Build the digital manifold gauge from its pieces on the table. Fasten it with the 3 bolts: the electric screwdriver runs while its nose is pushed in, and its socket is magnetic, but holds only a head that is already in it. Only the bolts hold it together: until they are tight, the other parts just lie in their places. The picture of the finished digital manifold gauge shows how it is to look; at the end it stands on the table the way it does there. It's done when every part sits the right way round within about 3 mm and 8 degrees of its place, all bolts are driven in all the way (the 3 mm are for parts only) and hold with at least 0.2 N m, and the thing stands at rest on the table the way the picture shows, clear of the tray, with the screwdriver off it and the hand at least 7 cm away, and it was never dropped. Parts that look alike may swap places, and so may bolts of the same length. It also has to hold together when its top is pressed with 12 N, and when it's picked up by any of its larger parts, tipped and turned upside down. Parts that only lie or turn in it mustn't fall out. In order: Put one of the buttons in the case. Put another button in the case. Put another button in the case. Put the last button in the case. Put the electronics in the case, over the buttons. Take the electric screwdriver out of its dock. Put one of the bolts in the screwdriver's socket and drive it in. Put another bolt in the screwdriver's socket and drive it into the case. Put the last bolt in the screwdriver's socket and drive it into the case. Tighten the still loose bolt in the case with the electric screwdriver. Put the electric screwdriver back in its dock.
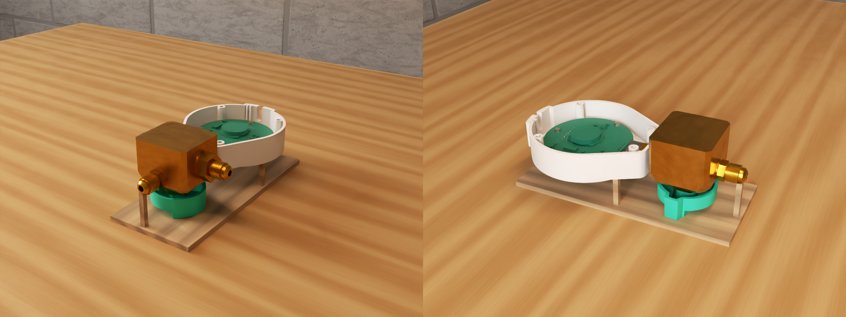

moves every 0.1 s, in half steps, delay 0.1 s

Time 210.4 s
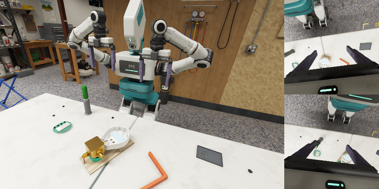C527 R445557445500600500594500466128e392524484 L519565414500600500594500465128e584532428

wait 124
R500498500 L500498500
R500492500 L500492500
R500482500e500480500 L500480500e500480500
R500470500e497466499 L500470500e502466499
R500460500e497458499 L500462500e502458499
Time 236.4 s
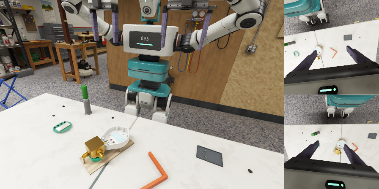C527 R457518421500600501585500448108e405473467 L539516385500600500593500464128e604482398

R434570525500538500500
R431568525500538500493e451540555
R431570529500538500500
R432570531500538500493
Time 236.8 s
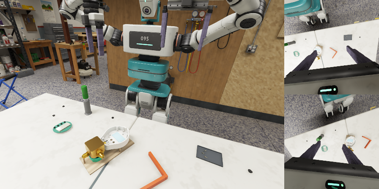C527 R444532426500600500569500428094e394480479 L538516385500600500593500464128e604483398

R433572528500538500500
R432572526501538502494
R435570527501538502500e476544558
R435570527500538500493
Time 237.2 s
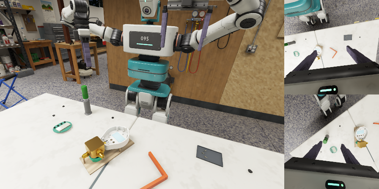C527 R428548432500600500545500411081e386492492 L538516385500600500593500464128e604483398

R433570524500538500500
R433570521501538502493
R435568520501538502500
R436568522499538503493
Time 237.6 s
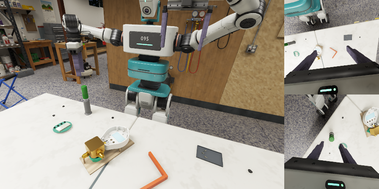C527 R412565438501600501513501401067e382502505 L538516385500600500593500464128e604483398

R435570524498538501500
R434570525498538501494
R432570526501538502500
R429570526501538502493
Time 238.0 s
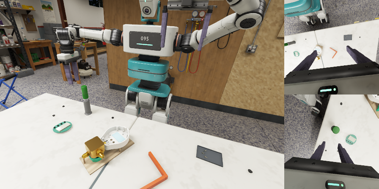C527 R397581443501600500483500401054e382511516 L538516385500600500593500464128e604483398

R429572526498538501500
R431570525498538501493
R433566528501538502500
R433566528501538502494
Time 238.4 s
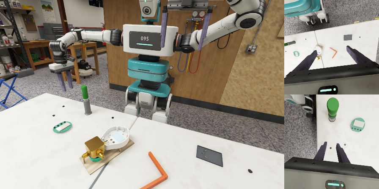C527 R382597448501600500455501411040e383516522 L538516385500600500593500464128e604483398

R433568528498538501500
R436566526498536501500
R445564521498532501500
R457560514499526503500
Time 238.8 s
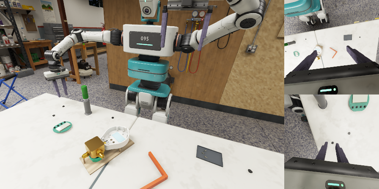C527 R367612454501600500431501427034e383518523 L538516385500600500593500464128e604483398

R471554510499518503500
R483544507500510500500
R493528504500504500500
R500516500
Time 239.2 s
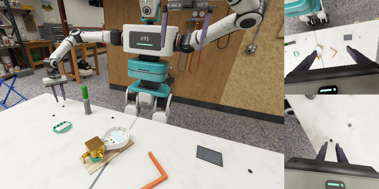C527 R362623456501600500423501436034e382519519 L538516385500600500593500464128e604483398

hold
hold
hold
hold
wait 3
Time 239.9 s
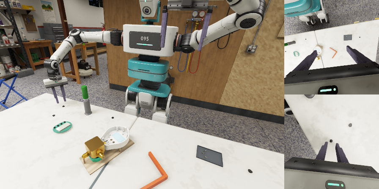C527 R362624456500600500423500436034e382519519 L538516385500600500593500464128e604483398

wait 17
R500500500500500500494
R502504499500502500500
R503510498500502500491
R503518498500502500500
R506524499500504500500
R506528499500504500500
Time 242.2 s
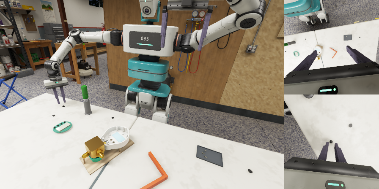C527 R362626456500600500422500437025e382519517 L538516385500600500593500464128e604483398

R505528497498504501500
R505524497
R503516501500502500500
R501510502
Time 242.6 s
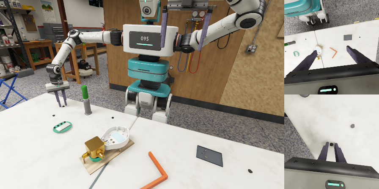C527 R364632455500600499420500439025e381520514 L538516385500600500593500464128e604483398

R500506500
R500504500
hold
hold
hold
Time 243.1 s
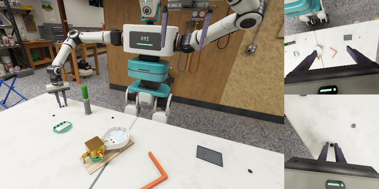C527 R364634456500600500420500440025e381521513 L539516385500600500593500464128e604483398

hold
hold
hold
R500500500
R500496500500498500497
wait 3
R500500500500500500497
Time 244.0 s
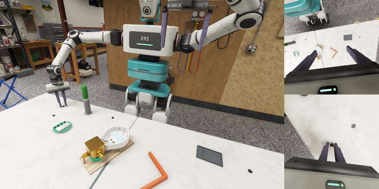C527 R364633456500600500421500439022e381521514 L539516385500600500593500464128e604483398

hold
R500500500500500500497
hold
R500500500500500500497
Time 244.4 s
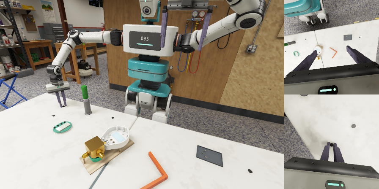C527 R364633456500600500421500439016e381521514 L538516385500600500593500464128e604483398

hold
R500500500500500500497
hold
R500500500500500500497
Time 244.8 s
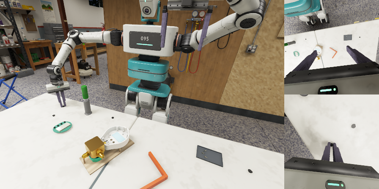C527 R364633456500600500421500439011e381521514 L538516385500600500593500464128e604483398

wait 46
R500496500 L496504500502496503487
R500492500 L488512500502492508500e511496507
R504482495499500498500 L475522501506484515474
R509474483497500495500 L460532503513472525500e523518503
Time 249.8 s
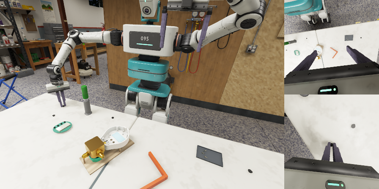C527 R364632456500600500421500439010e381520514 L537517385498600501594503467128e605482399

R516466468496496489500 L446546499519464533460
R524458451494492482500 L434554499527458538500
R530454436491492477500 L428556501533454541488
R533456422488490472500 L427554506538452540500
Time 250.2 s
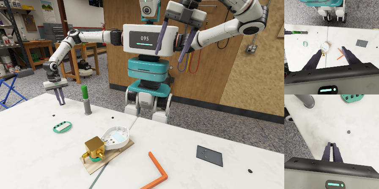C527 R367625449508600497423504437010e381519513 L526526385474596511596527494088e610489399

R541458416484488470500 L428554508542454540486
R552456416483488468500 L427554506546458538500e529554506
R562450424483488468500 L428554503549460536487
R571448435481488467500 L426552504554464536500
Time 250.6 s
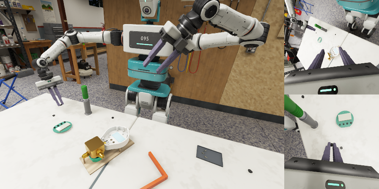C527 R377615431531594488430514430010e381520503 L509539386442577524579548538062e617502399

R578446443480490466500 L427550506555468535487
R580442446480490466500 L429548502557472534500
R581442448478488467500 L433548500560476532487
R581440448475488466500 L436550501562480531500
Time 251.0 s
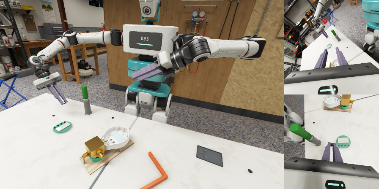C527 R394602417555581479441519421010e381521498 L493550388418547534554541574036e616515397

R579440449475490466500 L437546500561484529500
R579442449475492466500 L440538501555490526500e452586489
R579442449475492466500 L445528502542494519500
R576442448475494466500 L453520507529496513500
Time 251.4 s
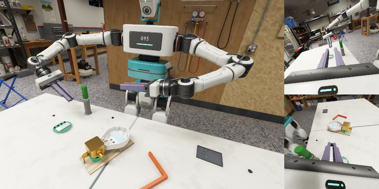C527 R412589406575559471453517414010e382524494 L480559388408512537539511592023e608534394

R578444451475494466500 L464510510517498509500
R583444460474496469500 L475502508508498505500
R587444474476496470500e504518495 L486500504
R588446488477498472500 L495500503500500500500
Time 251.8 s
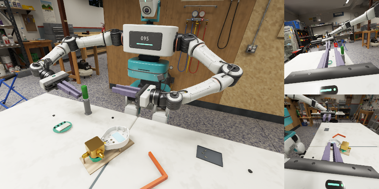C527 R429576396588532466461512409010e383530489 L471562389407500537537500593023e601543393

R589452494478498474500
R585456494479500476500
R576464495483500480500
R564474495489500486500e506512490
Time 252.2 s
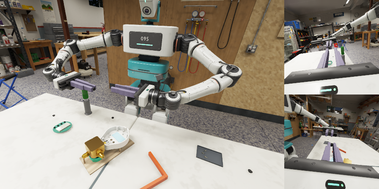C527 R447566394593511464464504407010e384535489 L471562389407499537537500593023e600544393

R547484493493500492500
R529494494
R514500496 L500500500
R504500500
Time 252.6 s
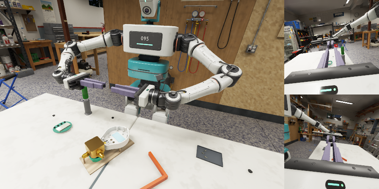C527 R460561392593500464464500407010e385537487 L471562389407500537537500593023e600543393

hold
R500500500
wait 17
L497500499
L493498500
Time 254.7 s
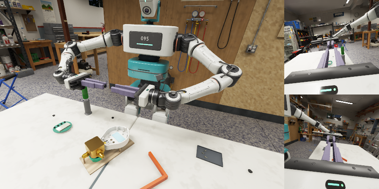C527 R460561392593500464464500407010e385537487 L471562389407500537537500593023e600543393

L485496502
L480494505
L476492507503500501500
L473492509
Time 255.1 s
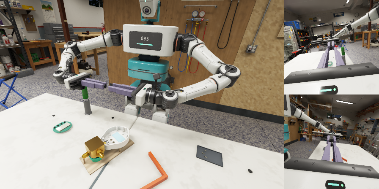C527 R460561392593500464464500407010e385537487 L467561390407499537537500593023e598544392

L473492509
L477492504500498500500
L484496505
L489500504
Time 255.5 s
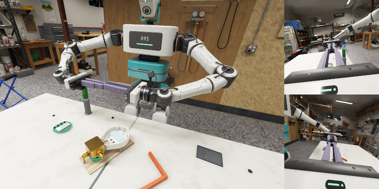C527 R460561392593500464464500407010e385537487 L462559391407499536536499593023e594544391

L492500502
L496502500
hold
L498500501
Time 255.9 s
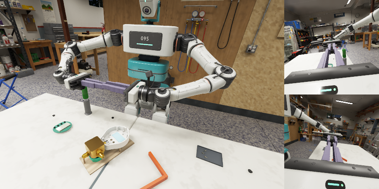C527 R460561392593500464464500407010e385537487 L460559392407499536536499593023e593545391

hold
hold
hold
hold
L498500501
hold
hold
L497500502
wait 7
L500498500
L501498502501500502497
hold
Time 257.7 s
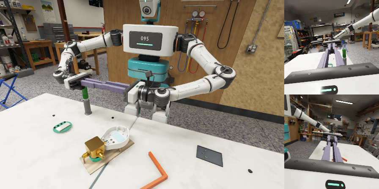C527 R460561392593500464464500407010e385537487 L460559392407499536536499593023e593545391

L500500500500500500500
hold
L499500498500500500497
hold
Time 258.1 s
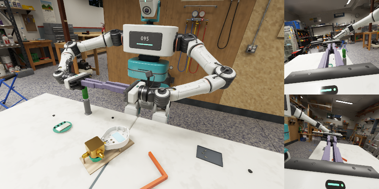C527 R460561392593500464464500407010e385537487 L460559392407499536536499593017e593545391

L498500501500500500497
hold
L498500501500500500497
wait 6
R502500499499500498512
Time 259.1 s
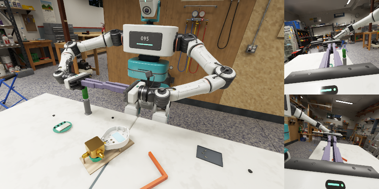C527 R460561392593500464464501407010e385537487 L460559392407499536536499593014e593545391

hold
R502500499500500500500
hold
hold
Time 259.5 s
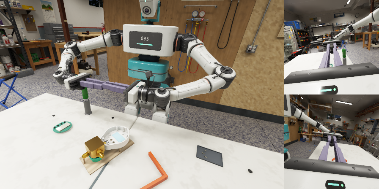C527 R460561392593499464464500407023e385537487 L460559392407499536536499593014e593545391

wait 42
R500500500
R495500503 L502500499502500499500
R485502506 L505504497502500496500
R469504511502500503500 L508512493511500487500e505474492
R456508517504500507505 L507522491520498474500
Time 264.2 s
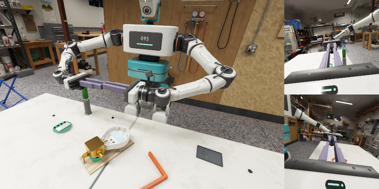C527 R459561392593499464464500407022e385537488 L460560392407499536536498593014e593544391

R440520524506500515500 L504532486530496461500
R427534529509500523503 L501542483541492448500
R421546531512500532500 L501546483546486440500
R421556531515500537505 L501550486547482438500
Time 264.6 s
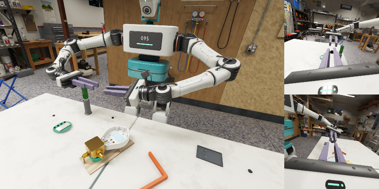C527 R448565397593508464463501407022e383532493 L461565390408514536531472591014e592532387

R418564530517500541500 L503552485548476437500e448394482
R412568531518500543503 L503550482546470436500
R409566531518500543500 L503548482542464438500
R409566531520500542500 L504550484540458437500
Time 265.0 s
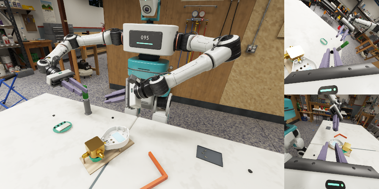C527 R430578403586539466463501407028e382526498 L462576386416543533495434575014e581511383

R411562530518500543500 L503548482536454439500
R413560533518500543503 L502548480533450441500e402436527
R414556535518500543500e497484502 L503546482529446443500e409458531
R412554536518500543500 L504544484526442445500e408468533
